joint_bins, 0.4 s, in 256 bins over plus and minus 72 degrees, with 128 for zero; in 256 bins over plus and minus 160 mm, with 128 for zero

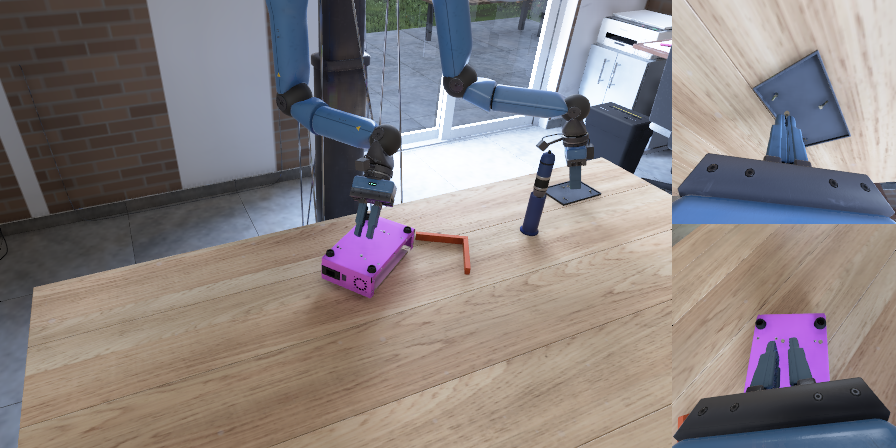R joints -24 -5 99 -42 -75 -109, 495 -190 872, 54 -46 -70, -67 -74 -3, 17. L joints 44 6 85 4 -77 8, 415 516 806, 22 13 -97, -78 62 -9, 2. Torso joints 745. Base. Camera 1356 -606 1547, -77 31 -56, 37 93 0

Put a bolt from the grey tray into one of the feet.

107 136 128 133 110 155 38 120 124 136 139 107 160 0 128 128 128 128
